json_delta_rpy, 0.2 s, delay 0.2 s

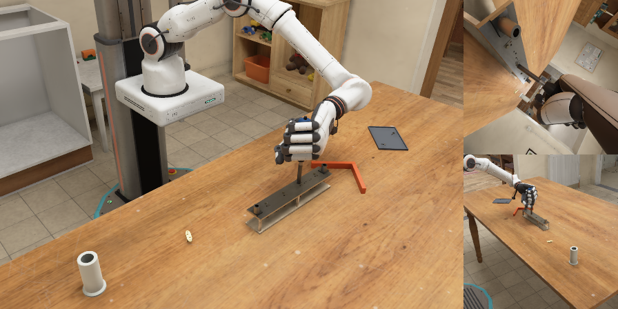R 653 -100 161, -61 -77 -17, 79 -59 -17, 0, tips 49 92 145, 29 59 90, 8 56 92, -13 51 84, -32 49 80. Base. Camera 1228 -779 717, -60 58 -55, 69 73 1

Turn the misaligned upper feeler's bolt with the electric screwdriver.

{"arm": {"little": {"little_x": -0.2, "little_y": -1.0, "little_z": 0.0}}}
